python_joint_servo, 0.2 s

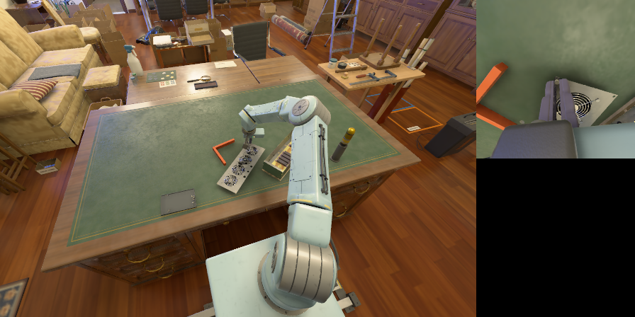R joints 33 72 46 77 -80 56 33, 699 -112 799, 15 -5 -99, -29 -96 1, 6. Torso joints 542. Base. Camera 13 161 1526, 62 -20 -76, -30 -95 0
arm.servo_j([0.579, 1.249, 0.799, 1.343, -1.393, 0.982, 0.572])
arm.gripper.move(0.006)
torso.move(0.542)
base.move(0.000, 0.000, 0.000)

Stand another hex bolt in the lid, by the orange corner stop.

arm.servo_j([0.580, 1.245, 0.800, 1.344, -1.393, 0.980, 0.572])
arm.gripper.move(0.000)
